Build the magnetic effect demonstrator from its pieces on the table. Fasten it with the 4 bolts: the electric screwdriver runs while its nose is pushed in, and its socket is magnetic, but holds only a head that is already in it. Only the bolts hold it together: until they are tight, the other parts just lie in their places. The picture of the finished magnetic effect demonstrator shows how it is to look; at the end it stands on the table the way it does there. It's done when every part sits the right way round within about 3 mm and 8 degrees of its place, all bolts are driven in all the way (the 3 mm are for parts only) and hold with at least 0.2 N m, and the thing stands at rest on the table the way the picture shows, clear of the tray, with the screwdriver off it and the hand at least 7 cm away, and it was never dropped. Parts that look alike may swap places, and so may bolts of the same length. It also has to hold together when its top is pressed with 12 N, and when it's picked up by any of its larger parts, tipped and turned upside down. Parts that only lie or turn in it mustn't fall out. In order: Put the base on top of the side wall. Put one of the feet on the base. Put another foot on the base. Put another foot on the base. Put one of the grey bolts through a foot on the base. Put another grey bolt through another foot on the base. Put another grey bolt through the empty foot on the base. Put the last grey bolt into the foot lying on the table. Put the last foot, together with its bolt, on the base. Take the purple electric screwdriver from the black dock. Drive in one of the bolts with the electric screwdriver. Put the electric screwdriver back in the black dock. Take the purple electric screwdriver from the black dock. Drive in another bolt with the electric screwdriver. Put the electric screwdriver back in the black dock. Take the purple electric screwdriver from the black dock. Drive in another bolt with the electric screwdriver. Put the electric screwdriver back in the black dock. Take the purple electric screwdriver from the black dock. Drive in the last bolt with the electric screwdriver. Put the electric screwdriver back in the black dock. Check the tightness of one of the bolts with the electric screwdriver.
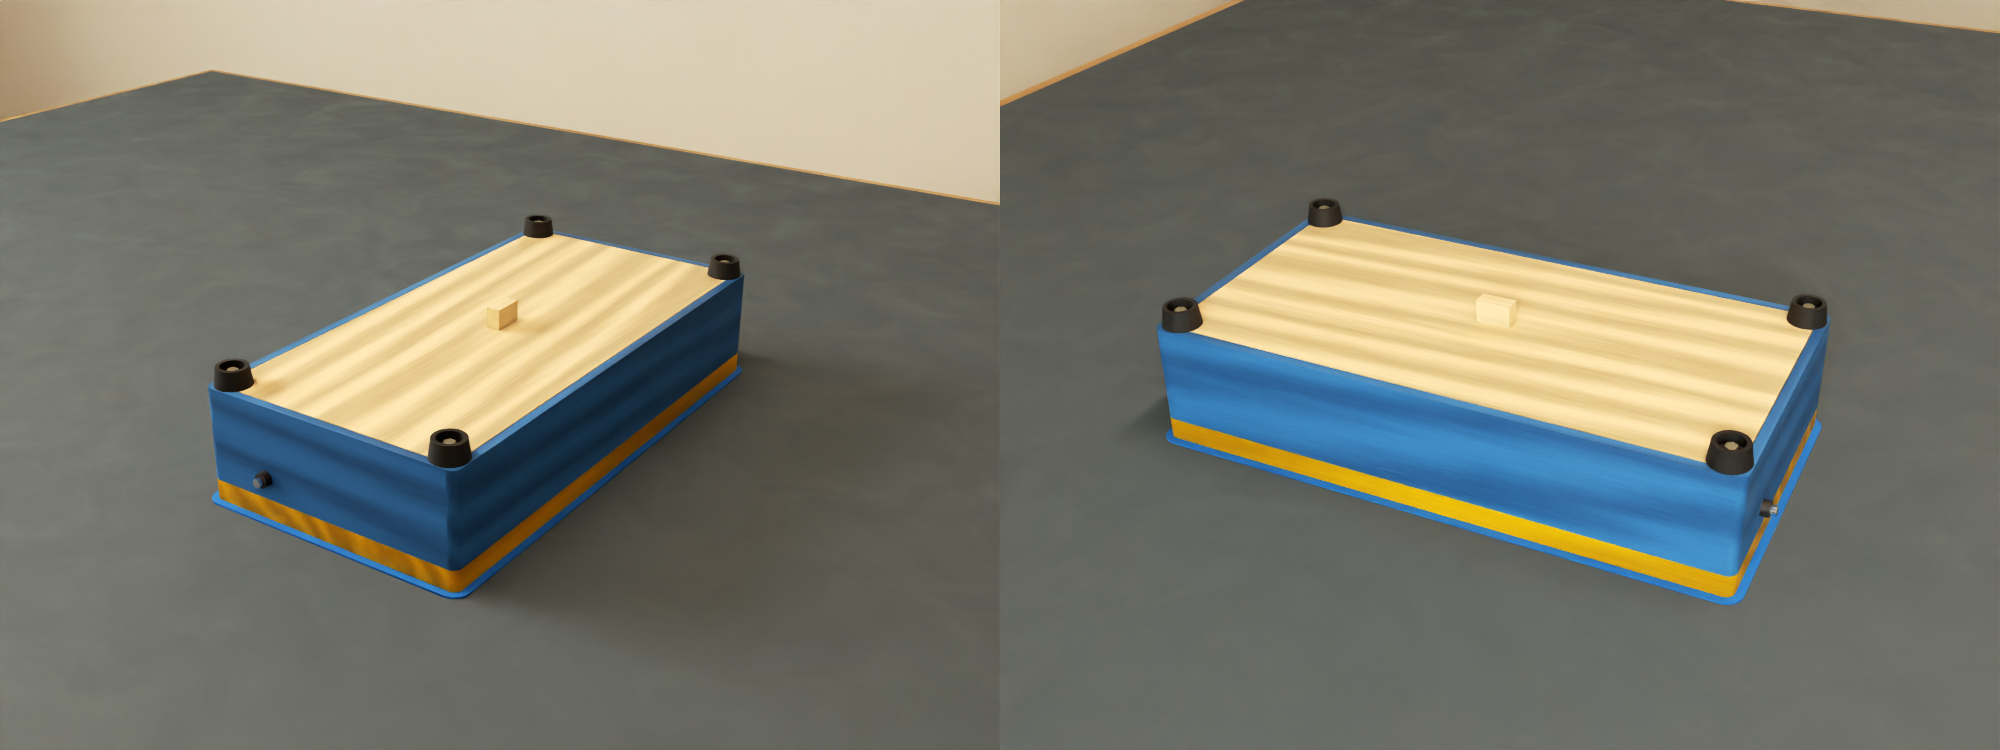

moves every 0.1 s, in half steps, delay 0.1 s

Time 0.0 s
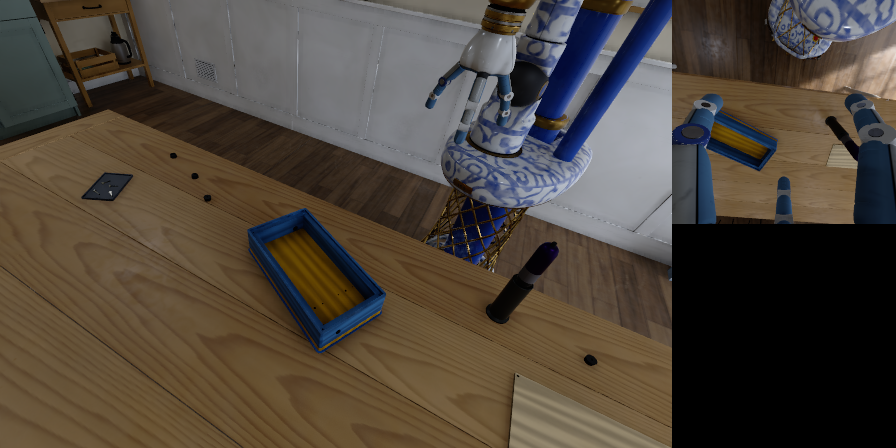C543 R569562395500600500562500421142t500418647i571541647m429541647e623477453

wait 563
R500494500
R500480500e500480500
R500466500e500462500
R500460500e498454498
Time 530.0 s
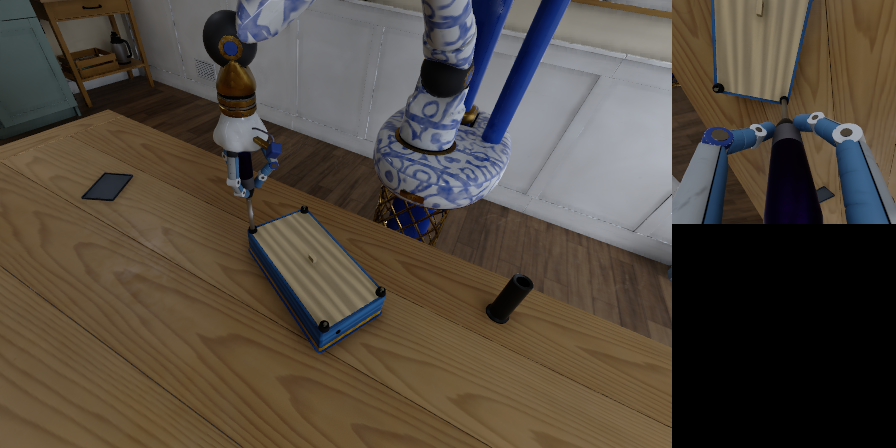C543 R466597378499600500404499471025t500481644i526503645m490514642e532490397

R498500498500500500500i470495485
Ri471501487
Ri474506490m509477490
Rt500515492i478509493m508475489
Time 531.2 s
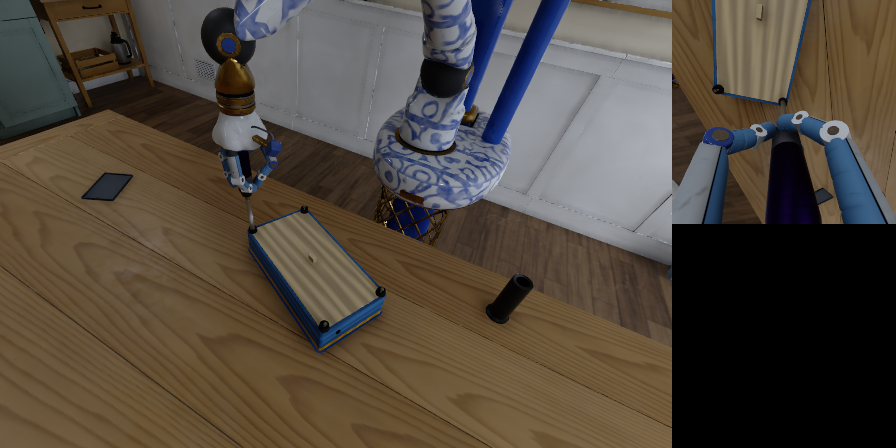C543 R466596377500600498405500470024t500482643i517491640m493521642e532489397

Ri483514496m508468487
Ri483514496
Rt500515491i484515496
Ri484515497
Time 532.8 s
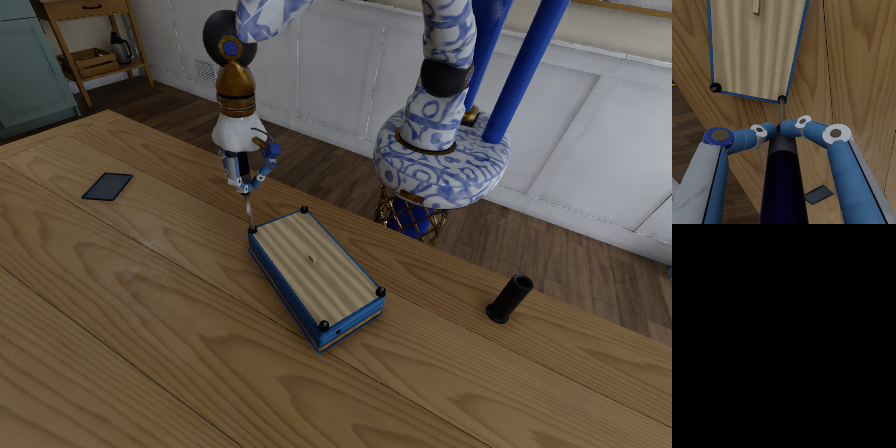C543 R466597378498600499404498472023t500482643i514496640m482518644e532490397

hold
hold
hold
hold
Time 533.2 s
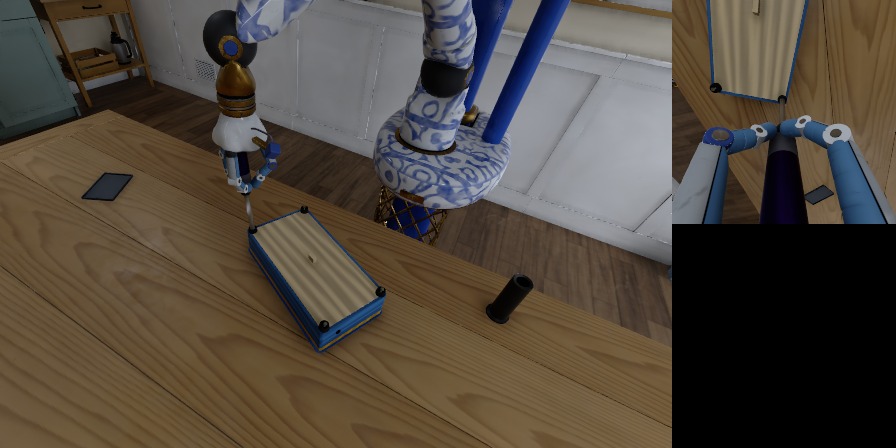C543 R466597378498600499404498472022t500482643i514496640m482518644e532490397

hold
hold
R504520500
hold
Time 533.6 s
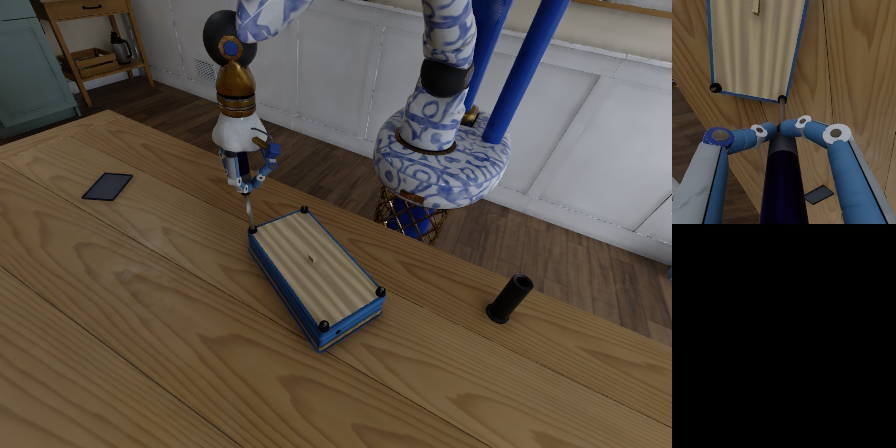C543 R466597378498600499404498472022t500482643i514496640m482518644e532490397

R502520500500502498500
hold
hold
hold
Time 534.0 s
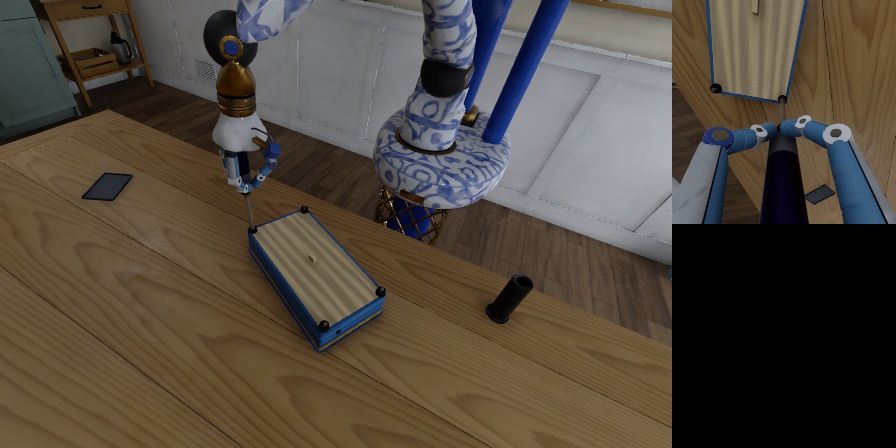C543 R466597378498600499404498473023t500482643i514496640m482518644e532490397

hold
hold
Re478502516
Re478502516
Re478502516
Re478502516
hold
hold
R502522498
R502520498
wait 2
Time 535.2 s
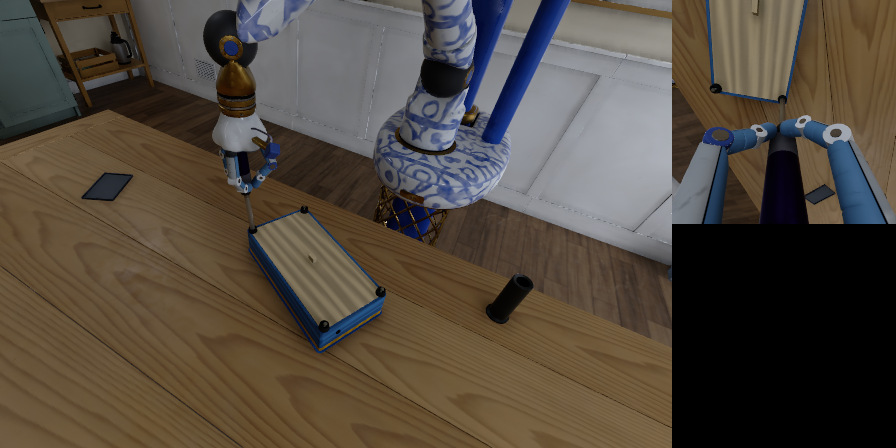C543 R466597378498600499404498473023t500482643i514496639m482518643e532490397

hold
hold
hold
hold
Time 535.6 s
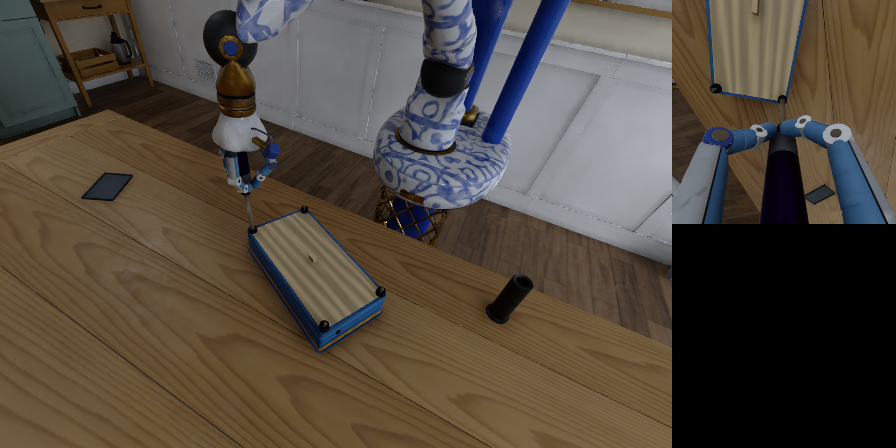C543 R466597378498600499404498473023t500482643i514496639m482518643e532490397

R502522500500502498500
hold
R502520498
hold
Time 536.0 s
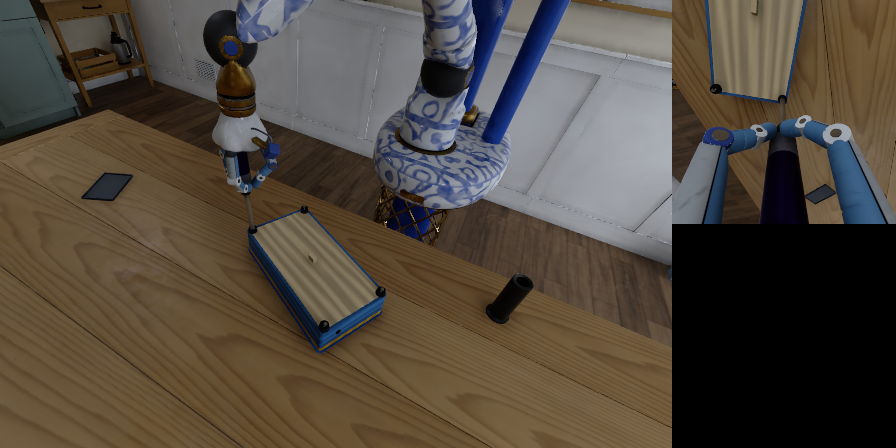C543 R466597378498600499404498474023t500482643i514496639m482518643e532490397

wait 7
R504520500500502498500
hold
hold
R502522498
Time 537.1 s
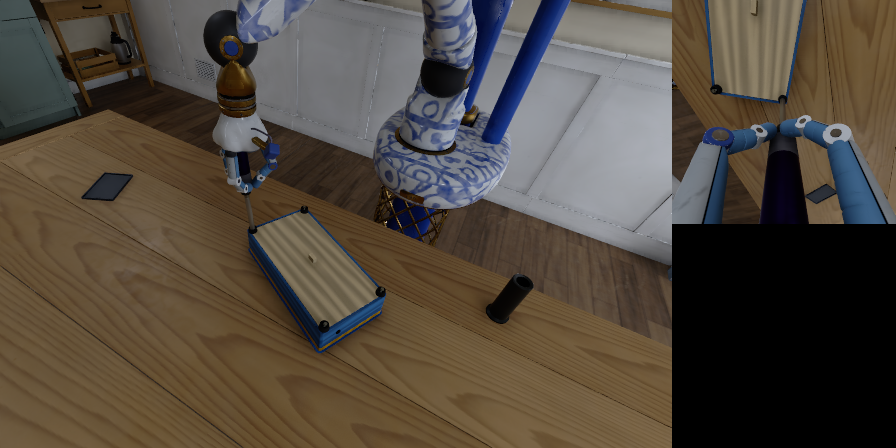C543 R466597378498600499403498474023t500482643i514496639m482518643e532490396

hold
R502520498
Rm522479487
hold
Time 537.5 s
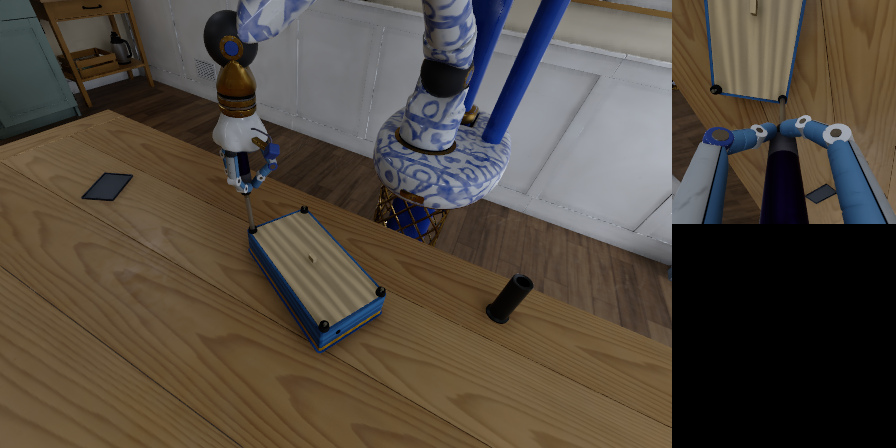C543 R466597378498600500403498474023t500482643i514496639m482518643e532490396

hold
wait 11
R502520498500502496500
hold
hold
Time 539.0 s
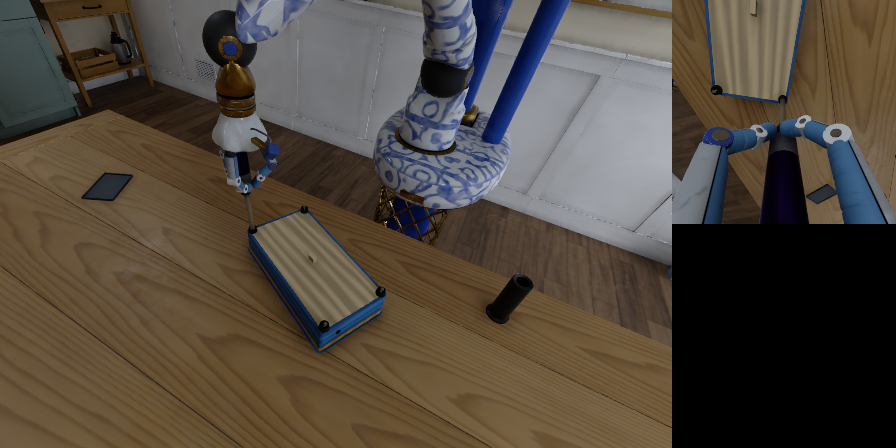C543 R466597378499600500403499475022t500482643i514496639m483519643e532490396

hold
hold
hold
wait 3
R504522498500502498500
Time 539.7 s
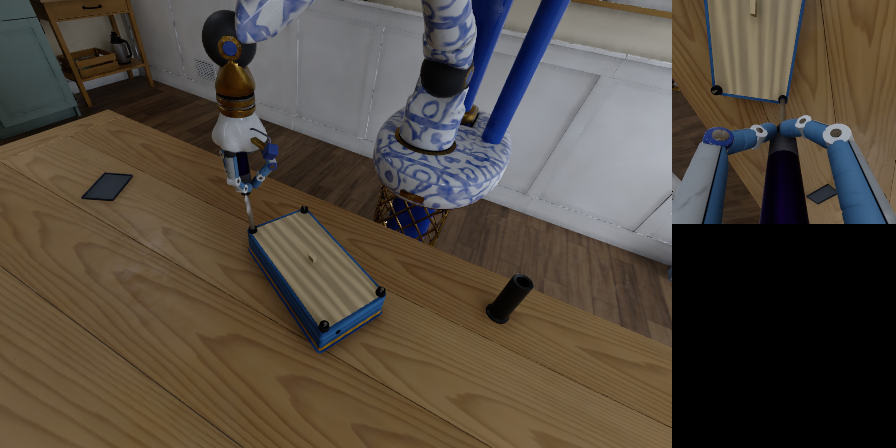C543 R466597378499600500403499475022t500482643i514496639m483519643e532490396

hold
R502520500
R502520500
hold
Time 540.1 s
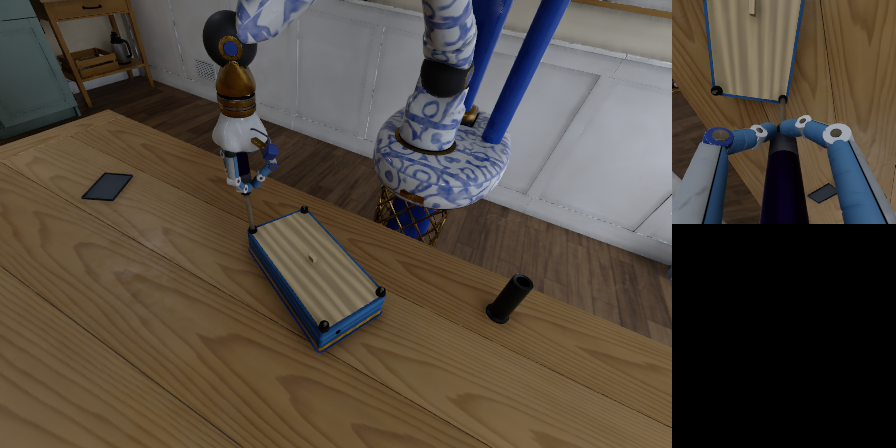C543 R466597378499600500403499476023t500482643i514496639m483519643e532490396

hold
hold
hold
hold
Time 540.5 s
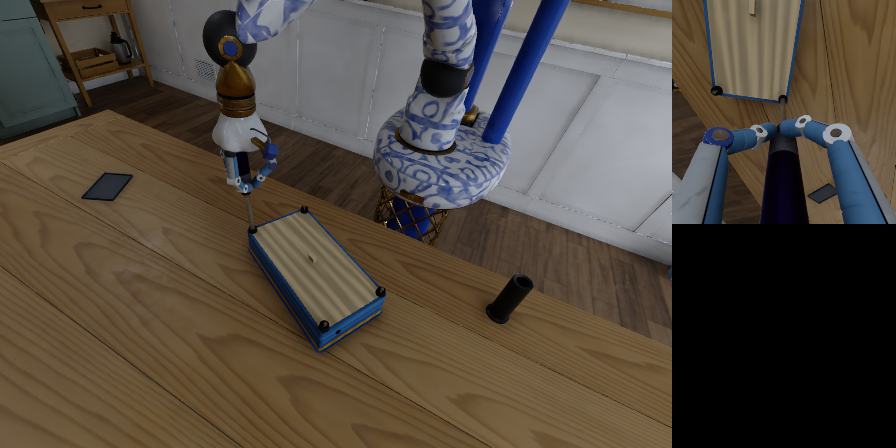C543 R466597378498600500403499476023t500482643i514496639m483519643e532490396

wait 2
R502522498
R502522498500502498500
R502520498
hold
